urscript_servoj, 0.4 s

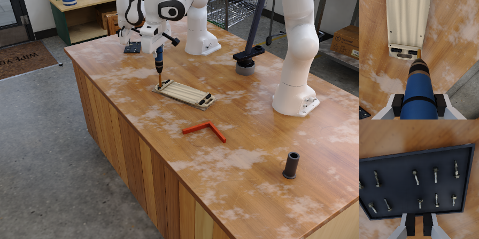R joints -30 19 -5 152 10 9 -3, 386 -612 36, 1 -1 -100, 66 75 0, 10. L joints 43 17 3 113 -1 50 -14, 482 -72 220, 0 1 -100, 87 49 0, 37. Camera 1173 1180 917, -43 -67 -60, -84 55 -2
servoj([-0.5270, 0.3263, -0.0907, 2.6537, 0.1716, 0.1516, -0.0609]) # right
rq_move(224) # right
servoj([0.7445, 0.2934, 0.0552, 1.9792, -0.0127, 0.8733, -0.2432]) # left
rq_move(138) # left

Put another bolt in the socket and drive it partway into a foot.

servoj([0.7445, 0.3006, 0.0554, 1.9816, -0.0142, 0.8644, -0.2411]) # left
rq_move(255) # left
